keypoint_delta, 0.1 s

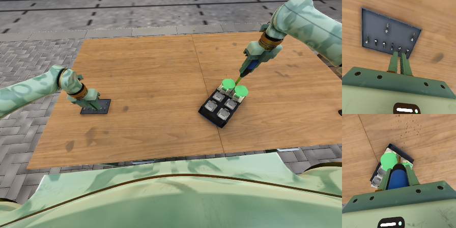R 355 381 429, -2 100 2, 100 2 9, 36. L -392 519 306, 0 100 0, 100 0 8, 9. Base. Camera 563, 0 89 46, 100 0 0

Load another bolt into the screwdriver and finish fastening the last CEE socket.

R500506500510501500490501498 L500510500504501502495501500 B500500500
